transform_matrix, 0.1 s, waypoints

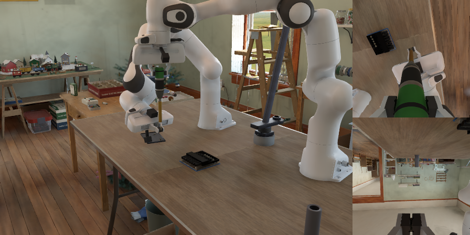R 568 -29 174, -9 95 -29, -100 -10 -1, 3. L 564 -21 407, 1 0 -100, 97 -26 1, 35. Camera 1202 1146 635, -50 -82 -30, -85 52 -2
right matrix: 0.034 -0.995 -0.089 0.568 -0.285 -0.095 0.954 -0.029 -0.958 -0.007 -0.287 0.174; gripper: 0.003
left matrix: 0.261 0.965 0.014 0.564 0.965 -0.261 0.002 -0.021 0.005 0.013 -1.000 0.407; gripper: 0.035

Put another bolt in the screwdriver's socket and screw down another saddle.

right matrix: 0.069 -0.973 -0.219 0.570 -0.269 -0.230 0.935 -0.029 -0.961 -0.005 -0.278 0.178; gripper: 0.000
left matrix: 0.266 0.964 0.007 0.564 0.964 -0.266 0.012 -0.021 0.013 0.003 -1.000 0.408; gripper: 0.000
